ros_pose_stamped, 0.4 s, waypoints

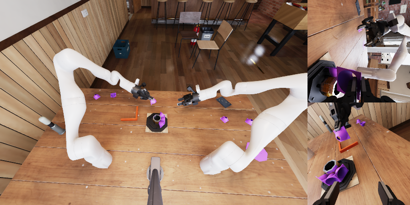R 466 -172 140, 1 86 -51, 90 -22 -36, 67. L 458 56 177, -34 -89 -30, -13 -27 95, 6. Camera -85 4 819, 62 3 -79, 5 -100 0
right_pose: {position: {x: 0.4664, y: -0.1717, z: 0.1400}, orientation: {x: -0.735, y: -0.463, z: -0.269, w: 0.417}}
right_gripper: {position: 0.0666}
left_pose: {position: {x: 0.4585, y: 0.0555, z: 0.1769}, orientation: {x: 0.791, y: -0.157, z: -0.099, w: 0.583}}
left_gripper: {position: 0.0057}

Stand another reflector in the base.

right_pose: {position: {x: 0.4491, y: -0.2634, z: 0.1262}, orientation: {x: -0.867, y: -0.326, z: -0.135, w: 0.352}}
left_pose: {position: {x: 0.4348, y: 0.0757, z: 0.1389}, orientation: {x: 0.780, y: -0.293, z: -0.188, w: 0.520}}
left_gripper: {position: 0.0000}
